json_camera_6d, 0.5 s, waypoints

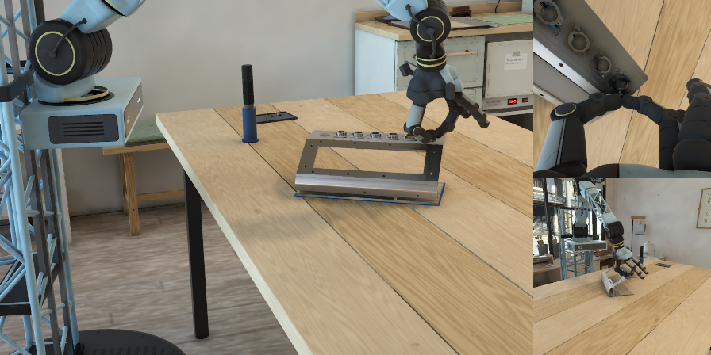R 377 -91 1745, 17 82 55, 87 -39 32, 0, tips 0 -12 158, 30 110 168, 0 8 160, -30 110 168. Camera 579, -3 -95 -31
{"arm": {"position": [0.377, -0.091, 1.745], "rotation": [-0.472, -0.418, 0.776, 0.865, -0.388, 0.317], "gripper": 0.000, "thumb": [0.000, -0.012, 0.158], "index": [0.030, 0.110, 0.168], "middle": [0.000, 0.008, 0.160], "ring": [-0.030, 0.110, 0.168]}}

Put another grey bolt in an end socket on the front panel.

{"arm": {"position": [0.377, -0.089, 1.746], "rotation": [-0.472, -0.418, 0.776, 0.865, -0.388, 0.317], "gripper": 0.000, "thumb": [0.000, -0.011, 0.157], "index": [0.030, 0.110, 0.168], "middle": [0.000, 0.007, 0.159], "ring": [-0.030, 0.110, 0.168]}}
